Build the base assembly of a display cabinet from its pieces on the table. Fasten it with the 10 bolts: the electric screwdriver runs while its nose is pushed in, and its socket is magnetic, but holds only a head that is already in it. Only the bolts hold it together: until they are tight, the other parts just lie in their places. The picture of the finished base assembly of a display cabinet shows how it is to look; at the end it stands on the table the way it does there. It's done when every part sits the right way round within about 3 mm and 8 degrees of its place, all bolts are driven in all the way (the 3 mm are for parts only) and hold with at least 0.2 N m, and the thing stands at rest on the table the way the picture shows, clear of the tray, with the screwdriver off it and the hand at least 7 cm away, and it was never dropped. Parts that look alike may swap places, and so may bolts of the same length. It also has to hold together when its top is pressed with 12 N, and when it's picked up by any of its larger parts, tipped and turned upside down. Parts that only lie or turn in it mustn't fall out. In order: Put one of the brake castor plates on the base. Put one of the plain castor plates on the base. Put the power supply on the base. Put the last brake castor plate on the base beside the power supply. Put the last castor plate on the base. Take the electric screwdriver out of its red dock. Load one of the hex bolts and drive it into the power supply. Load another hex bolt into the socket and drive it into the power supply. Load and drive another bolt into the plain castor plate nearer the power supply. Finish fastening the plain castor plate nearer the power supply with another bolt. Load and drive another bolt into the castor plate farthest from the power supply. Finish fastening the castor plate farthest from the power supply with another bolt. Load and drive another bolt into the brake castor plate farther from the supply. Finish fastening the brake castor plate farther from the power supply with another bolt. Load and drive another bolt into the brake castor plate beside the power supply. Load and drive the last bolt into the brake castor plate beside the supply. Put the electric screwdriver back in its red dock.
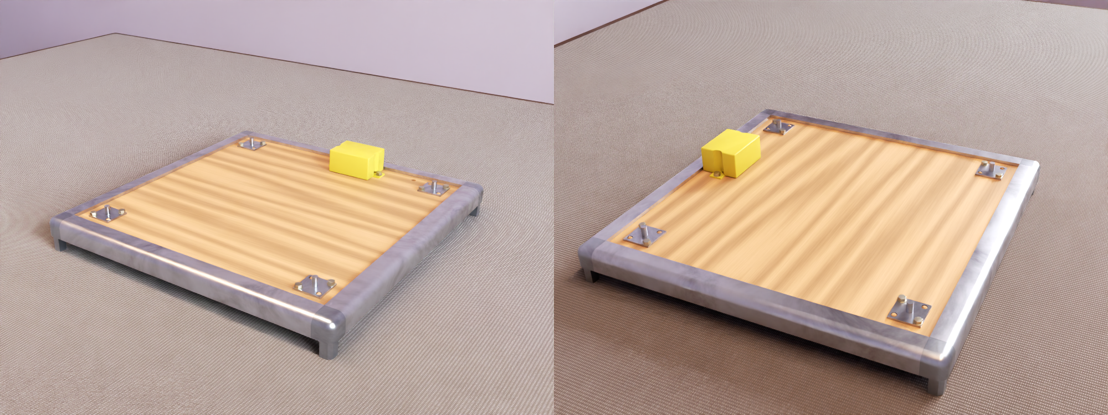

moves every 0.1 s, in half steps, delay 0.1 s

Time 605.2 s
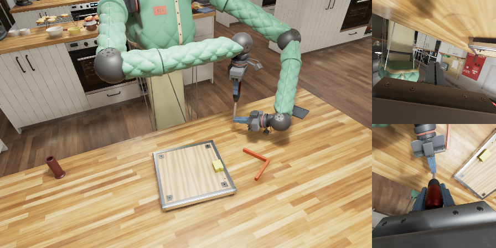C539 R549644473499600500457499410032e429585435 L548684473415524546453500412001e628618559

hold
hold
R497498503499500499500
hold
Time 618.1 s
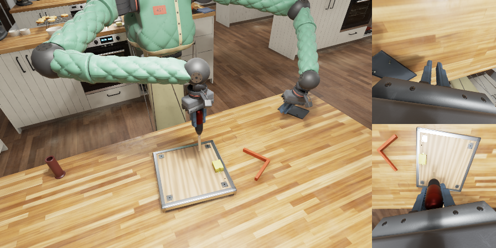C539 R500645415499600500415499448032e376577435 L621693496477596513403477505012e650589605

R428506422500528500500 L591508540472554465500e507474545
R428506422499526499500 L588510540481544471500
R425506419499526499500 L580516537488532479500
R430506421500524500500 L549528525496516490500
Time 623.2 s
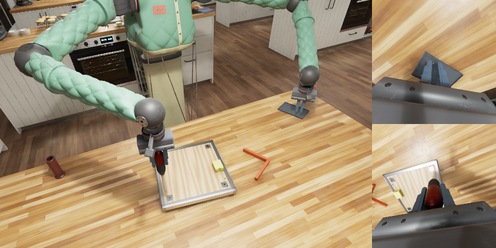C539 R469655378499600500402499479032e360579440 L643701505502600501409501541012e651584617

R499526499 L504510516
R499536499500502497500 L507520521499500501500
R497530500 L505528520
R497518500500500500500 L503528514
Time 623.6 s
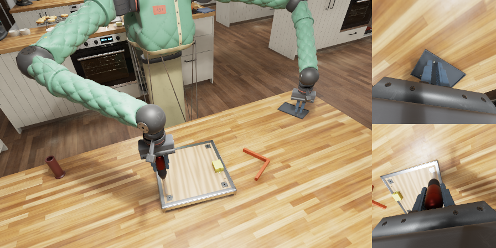C539 R469661378500600500402500480032e360582441 L645705508501600501409501541012e651585618

L498524510
R499498501 L498514504
L499504501
hold
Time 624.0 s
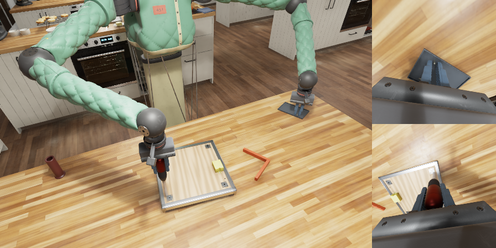C539 R469663378500600500402500479032e361582441 L645710510501600501409501541012e650587618

hold
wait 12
L496498501
L496500501
L497500503
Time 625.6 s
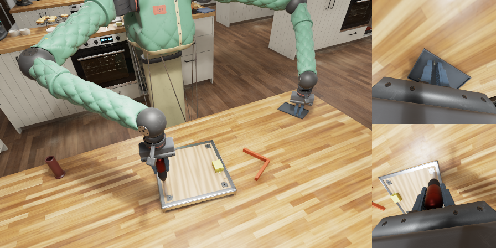C539 R469663378500600500402500479032e361582441 L645710510501600501409501541012e650587618

hold
L499498501500498500497
hold
hold
L499498501500500500497
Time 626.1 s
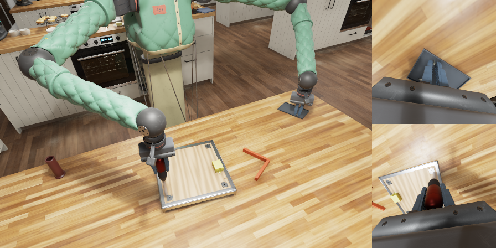C539 R469663378500600500402500479032e361582441 L645710510501600501408500540008e650587618

hold
hold
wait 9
L499492501
L498484504
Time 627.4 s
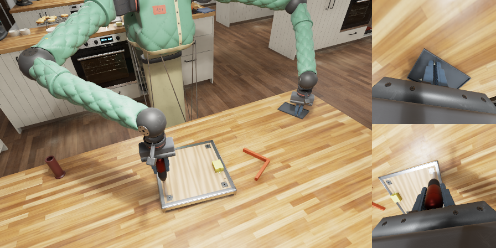C539 R469663378500600500402500479032e361582441 L645710510501600501408500540006e650587618

L505482511
L517488520
L517498520
L508508514
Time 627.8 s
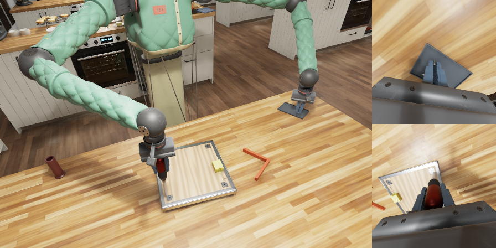C539 R469662378500600500402500479032e361582441 L648708513501600501408500540006e651585621

L501510507
hold
hold
hold
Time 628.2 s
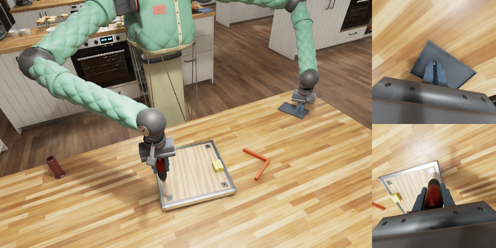C539 R469663378500600500402500479032e361582441 L648710513501600501408500540006e650586621

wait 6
L497496500500500500506
hold
hold
L499496501
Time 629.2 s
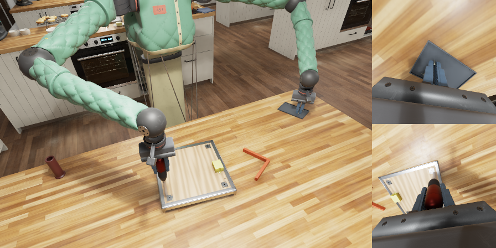C539 R469663378500600500402500479032e361582441 L648710513501600501408500540012e650586621

hold
L499490501
L497480500499498499500
L496466498499490499503
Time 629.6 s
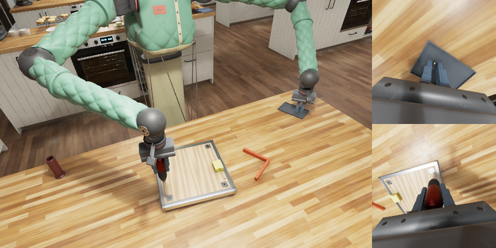C539 R469663378500600500402500479032e361582441 L648708513501600500408501539012e650585622

L496460493500480500500
L493462481500468500500
L491470476500464500495
L493482484500476500500
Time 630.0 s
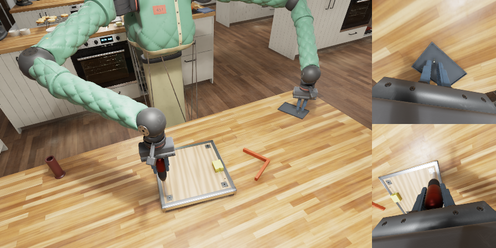C539 R469663378500600500402500479032e361582441 L647702510501600501402501520015e651584621

Le502504476
L499496501
hold
hold
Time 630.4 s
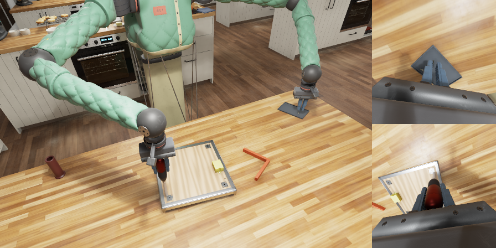C539 R469663378500600500402500479032e361583441 L647701509501600501401501516010e651583621

R496496501
hold
hold
hold
hold
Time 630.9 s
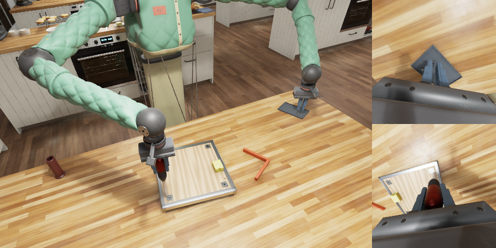C539 R469663378500600500402500479032e361583441 L647701509501600501401501517010e651583621

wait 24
L499498501
L499514501501500499500
L497534503
L496538501
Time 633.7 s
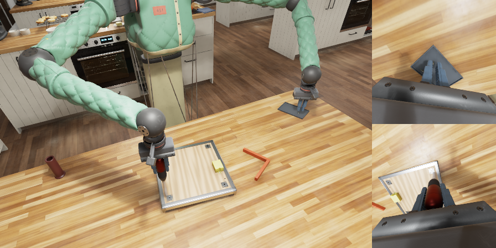C539 R469663378500600500402500479032e361583441 L647705509501600501401501517010e651585619

L497532500
L499516501
hold
L497496503
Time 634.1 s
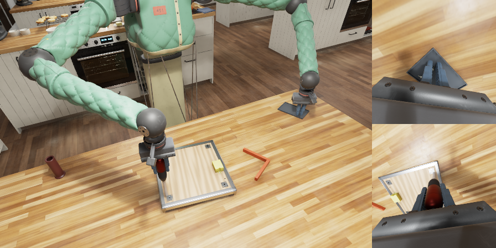C539 R469663378500600500402500479032e361583441 L647710509501600501401501517010e650587618

L499496501
hold
hold
hold
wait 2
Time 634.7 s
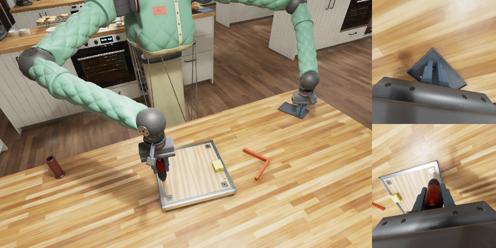C539 R469663378500600500402500479032e361583441 L647710509501600501401501517010e650587618

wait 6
L496498501
hold
L496500501
L497498500500498500497
hold
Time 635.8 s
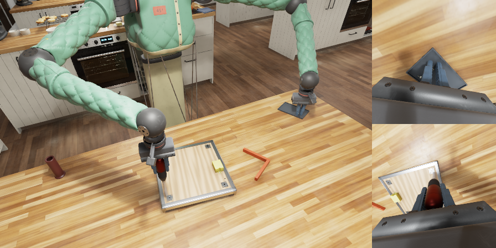C539 R469663378500600500402500479032e361583441 L647710509501600501401501516010e650587618

L499498501500500500500
L499498501500500500497
hold
hold
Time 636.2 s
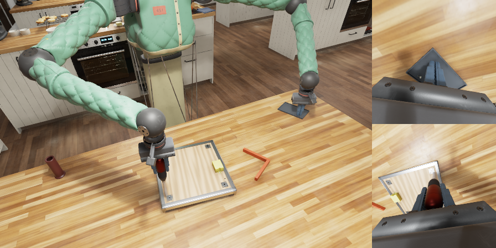C539 R469663378500600500402500479032e361583441 L647710509501600501401501516001e650587617

hold
hold
L499498501500500500508
hold
hold
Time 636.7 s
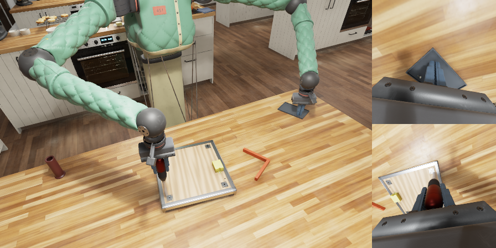C539 R469663378500600500402500479032e361583441 L647710509501600501401500516002e650587618

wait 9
L499494501500500500492
L500482500
L499470499
L499460501
L498462504
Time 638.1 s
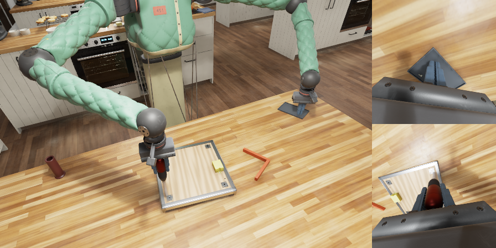C539 R469663378500600500402500479032e361583441 L647706509500600501401500516001e651585619

L499476501
L497490500
hold
hold
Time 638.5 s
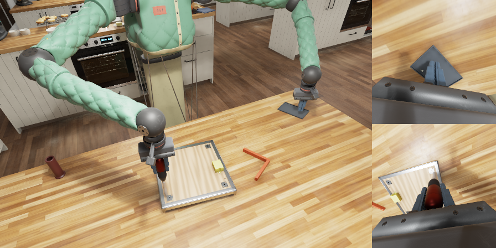C539 R469663378500600500402500479032e361583441 L647703509500600501401500516001e651584620

hold
hold
hold
hold
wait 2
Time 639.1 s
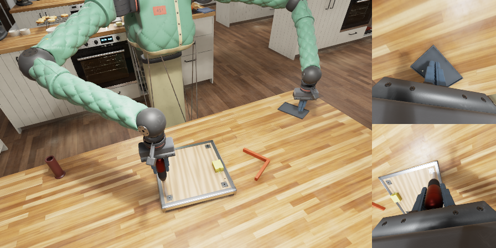C539 R469663378500600500402500479032e361583441 L647703509500600501401500516001e651584620

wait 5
R499500501
R499504501
hold
R497498500
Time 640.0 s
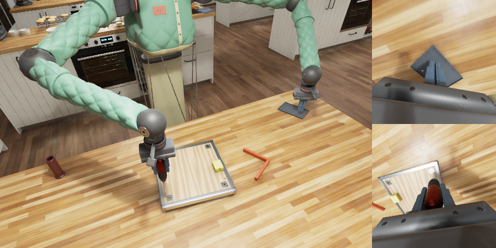C539 R469664378500600500402500479032e361583441 L647703509500600501401500516001e651584620

R499498501
hold
R500498503
hold
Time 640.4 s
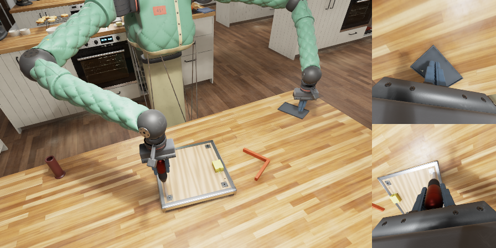C539 R469664378499600500402499479032e361583441 L647703509500600501401500516001e651584620

R497498503
R496498504
R494498503
hold
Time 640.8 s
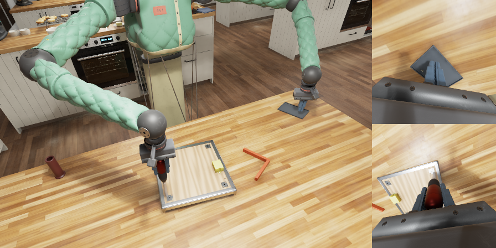C539 R469665378500600500402500479032e361584441 L647703509500600501401500516001e651584620

R494498500
hold
R496496498
R499498499
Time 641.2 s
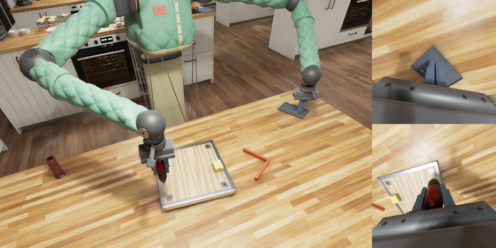C539 R469665378500600500402500479032e361584441 L647703509500600501401500516001e651584620

hold
R500498503
hold
R497496503
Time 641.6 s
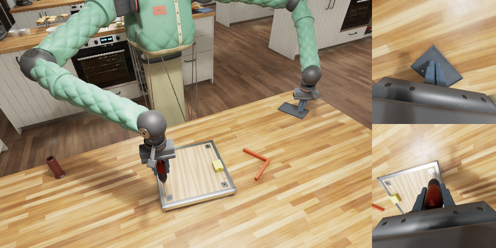C539 R469665378499600500402499479032e361584441 L647703509500600501401500516001e651584620

hold
hold
hold
hold
Re515538505
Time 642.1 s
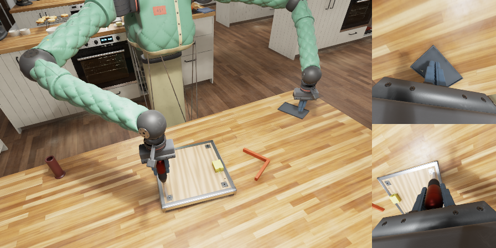C539 R469665378500600500402500479032e361584441 L647703509500600501401500516001e651584620

hold
hold
hold
hold
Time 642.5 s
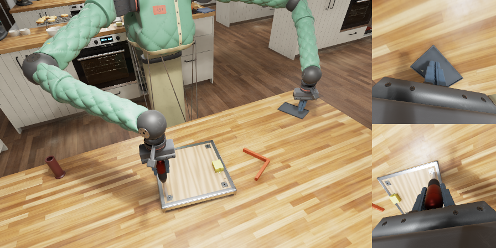C539 R469665378500600500402500479032e361588442 L647703509500600501401500516001e651584620

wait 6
R499498501
R499502501
R499506501
R496508501
